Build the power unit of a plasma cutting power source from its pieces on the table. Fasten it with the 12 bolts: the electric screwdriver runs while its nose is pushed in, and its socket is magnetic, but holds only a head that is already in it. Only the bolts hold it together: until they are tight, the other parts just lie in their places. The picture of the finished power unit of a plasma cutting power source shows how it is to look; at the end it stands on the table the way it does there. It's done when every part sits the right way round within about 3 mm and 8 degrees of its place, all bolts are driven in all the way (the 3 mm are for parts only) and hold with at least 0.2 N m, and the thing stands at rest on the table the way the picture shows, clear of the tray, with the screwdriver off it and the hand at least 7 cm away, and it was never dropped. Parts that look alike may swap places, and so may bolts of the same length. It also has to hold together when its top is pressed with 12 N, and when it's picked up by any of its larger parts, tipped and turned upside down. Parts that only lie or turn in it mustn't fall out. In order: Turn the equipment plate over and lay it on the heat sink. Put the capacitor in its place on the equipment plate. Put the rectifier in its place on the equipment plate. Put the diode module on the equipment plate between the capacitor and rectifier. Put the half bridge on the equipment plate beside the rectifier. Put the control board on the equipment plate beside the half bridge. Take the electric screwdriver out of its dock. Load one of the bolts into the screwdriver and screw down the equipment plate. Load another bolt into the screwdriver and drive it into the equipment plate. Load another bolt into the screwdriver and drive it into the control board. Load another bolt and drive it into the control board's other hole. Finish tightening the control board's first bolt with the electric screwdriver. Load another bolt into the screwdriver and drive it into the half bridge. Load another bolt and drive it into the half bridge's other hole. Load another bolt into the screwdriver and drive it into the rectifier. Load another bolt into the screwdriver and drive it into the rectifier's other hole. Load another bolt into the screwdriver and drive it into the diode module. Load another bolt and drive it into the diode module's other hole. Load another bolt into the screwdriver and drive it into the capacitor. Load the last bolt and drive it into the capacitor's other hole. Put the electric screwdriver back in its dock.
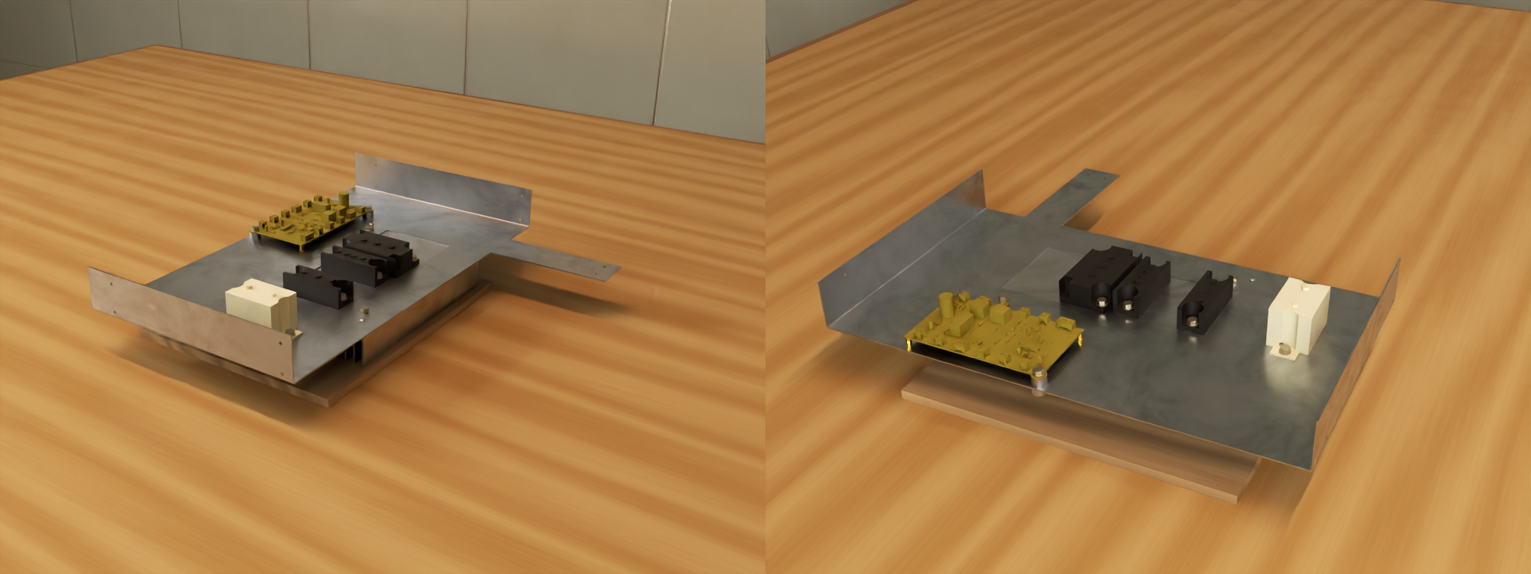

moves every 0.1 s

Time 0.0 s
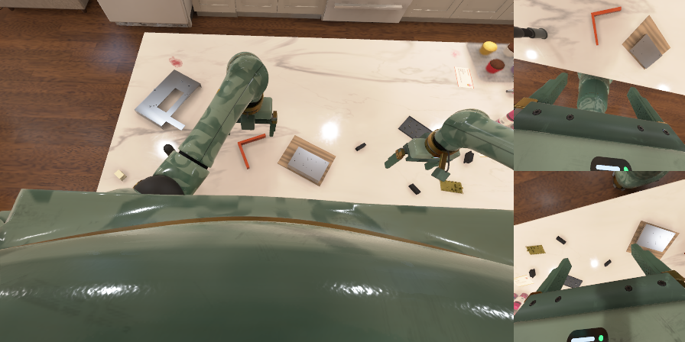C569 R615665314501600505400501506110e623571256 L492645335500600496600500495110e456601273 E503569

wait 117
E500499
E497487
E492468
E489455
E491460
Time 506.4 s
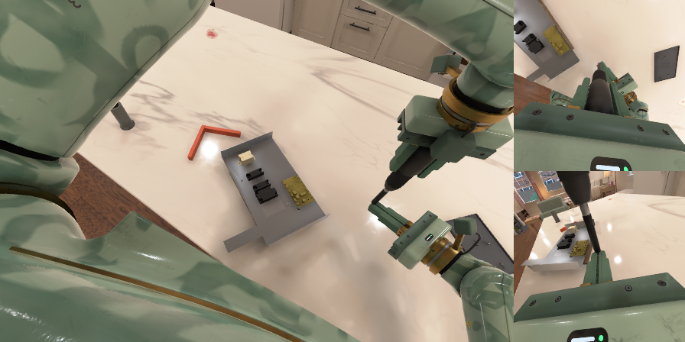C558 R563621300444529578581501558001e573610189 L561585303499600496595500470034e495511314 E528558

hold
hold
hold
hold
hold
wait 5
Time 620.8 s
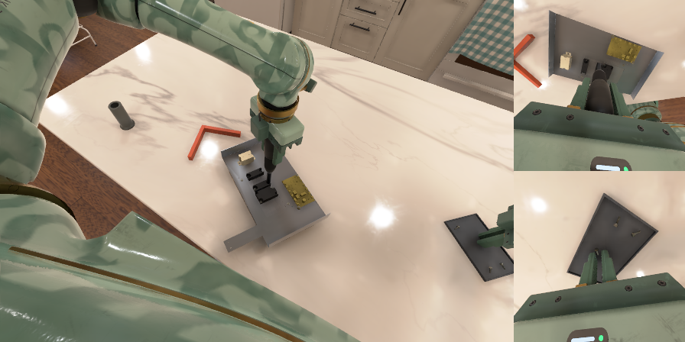C558 R641647289489599509441501419010e606587224 L507605328495600498551501414034e441529337 E528558

hold
R500500499
R500500499500500500490
L499503500
hold
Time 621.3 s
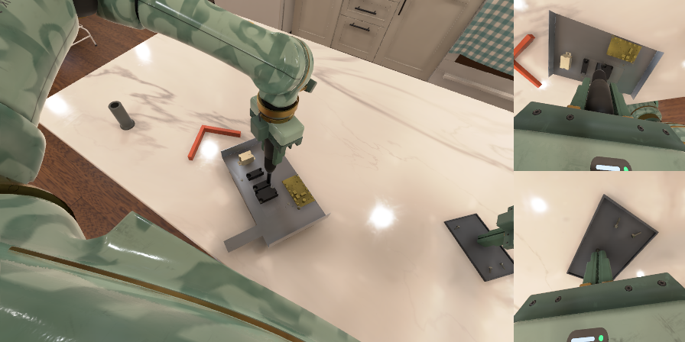C558 R642648288489599509441501419002e606587224 L507606328496600498551501414034e441529337 E528558

hold
hold
hold
L500503500
hold
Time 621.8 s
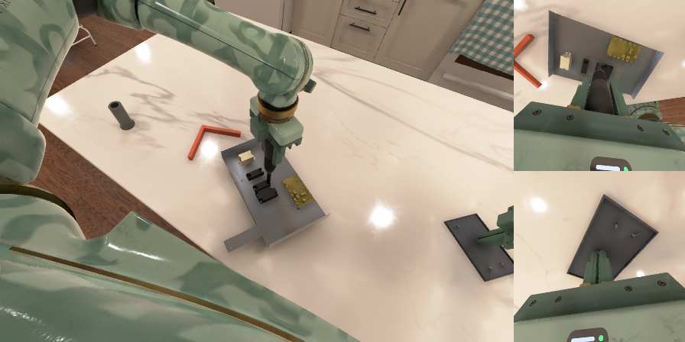C558 R642648288489599509441501419001e606587224 L507606328496600498551501414034e441529337 E528558

hold
hold
hold
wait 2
L499503500
hold
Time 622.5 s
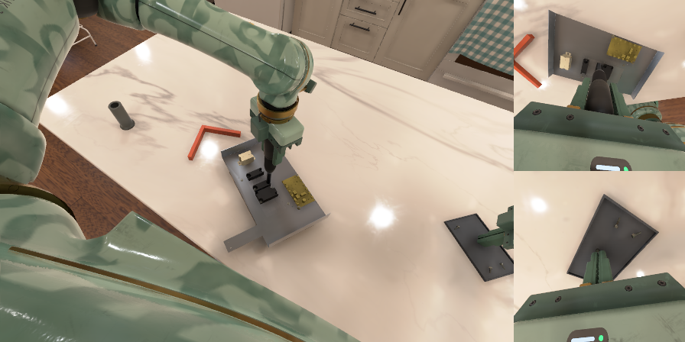C558 R642648288489599509441501419001e606587224 L507606328496600498551501414034e441529337 E528558

hold
hold
hold
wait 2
L500503500
hold
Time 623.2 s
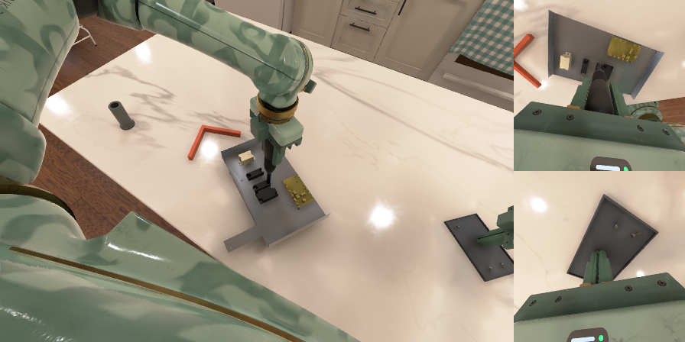C558 R642648288489599509441501419001e606587224 L507606328495600498551501414034e441529337 E528558

hold
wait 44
R500498500 L500502500
R500496500 L500500499
R498491501501502500500 L499496500
R496485501502506502500 L499490500
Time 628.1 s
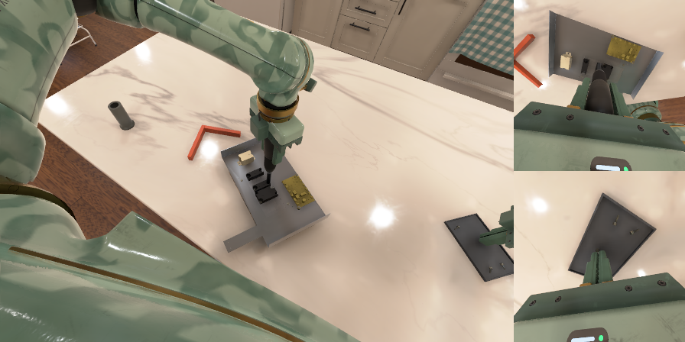C558 R641645289489599510439502420001e606587223 L506605328496600498551500414034e441528337 E528558

R490482502502514505500 L502483499501501500500
R481482503504523508500 L507476497501503500500
R474483504505531511500 L513476494500505500500
R470485505505536514500 L519480491500507500500
R468486506504540517500 L524483490500508500500
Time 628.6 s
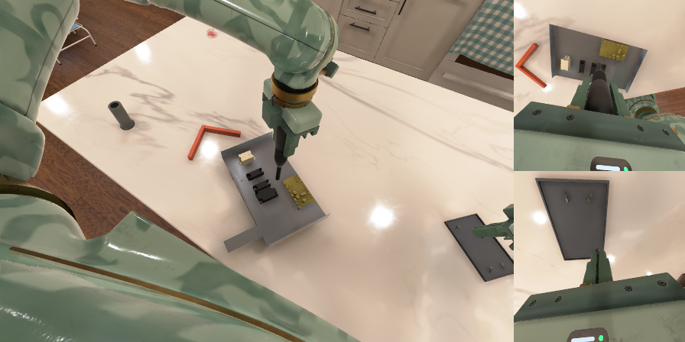C558 R629636290481594527408492463001e605591215 L514594325495600499543501410034e445522336 E528558

R468487505503539519500 L525485490500509500500
R468487505502538521500e489512484 L525485490500510499500
R467488505501538523500 L525484489500510499500
R467489506500537525500 L525485489500509500500
R467489507499536527500 L526485489500509500500
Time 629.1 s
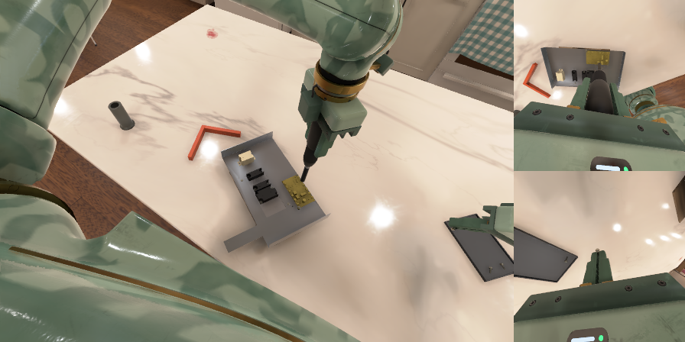C558 R611630292471583547417454530001e600597206 L528586320495600499526501403034e459518334 E528558

R468490506498534527500e484513487 L526487490500509499500
R467492505497533529500 L526488491500510499500
R467493504496531531500 L525489491500510500500
R469493504495529532500e478513489 L526491490500510500500
R468493505494528533500 L527492489500509499500
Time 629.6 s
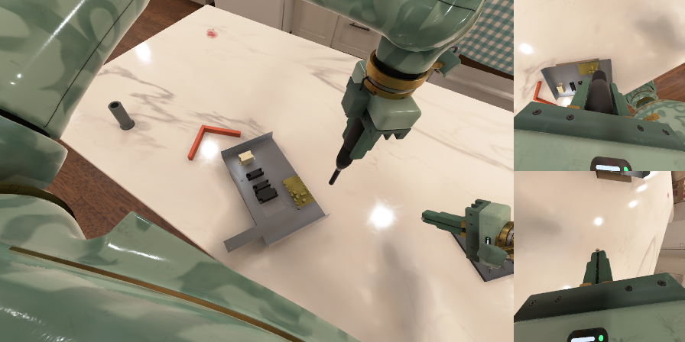C558 R592626295460567562484428567001e589604199 L543581315495600500507500400034e473517330 E528558

R468494505493526534500 L526492489500509499500
R468494504492524535500 L526492490500510499500
R469493504491522536500e472511493 L527494490500510500500
R469494504491520537500 L527495489500509500500
R470496504490518538500 L526495489501509499500
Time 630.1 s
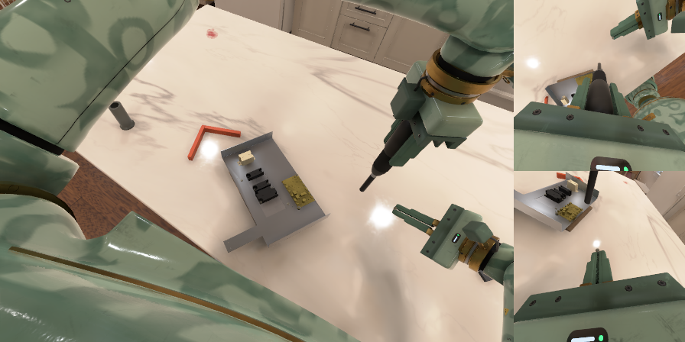C558 R574622298450547572557455569001e575610195 L558578309495600500490500401034e487518323 E528558

R471497503490516537500 L523498490501509499500
R474498503491513534500e471506496 L518501492500507499500
R479499502493509528500 L512505495500505499500
R487499501496506518500 L506508498
R493499501498503509500 L502509498
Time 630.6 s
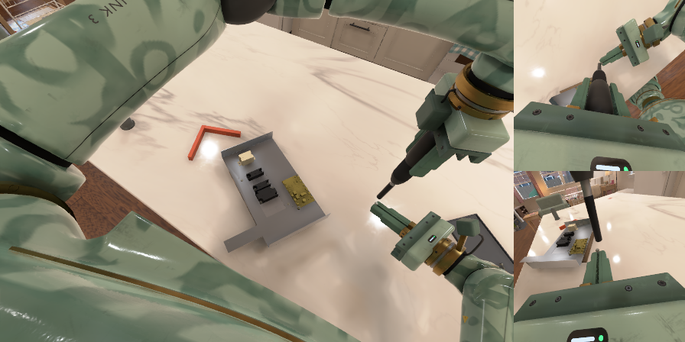C558 R563621300444529578581500558001e563613193 L566581305496600501480500402034e495522318 E528558

L500506499500500500500
hold
R499500499500500500500
L500499500
hold
hold
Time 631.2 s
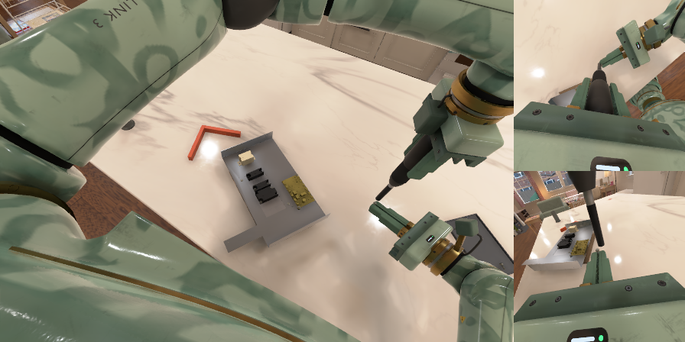C558 R563621300444529578581501558001e562613193 L566582306496600501480500402034e495523318 E528558

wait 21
L499498499
L498499498
L497499496
L496499495
L497500496
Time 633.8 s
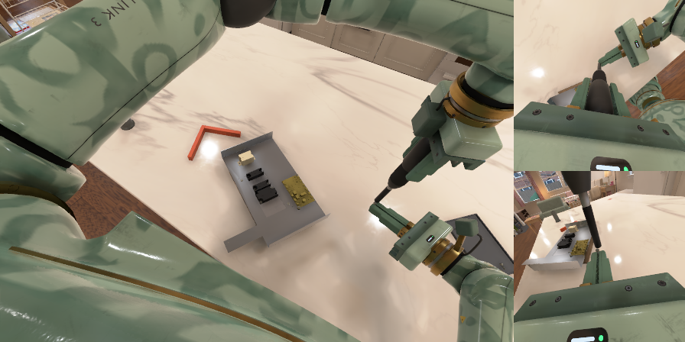C558 R563621300444529578581501558001e562613193 L565583304496600501480500402034e494523319 E528558

R500499500
L499500499
L500501499
L500501499
L500501499
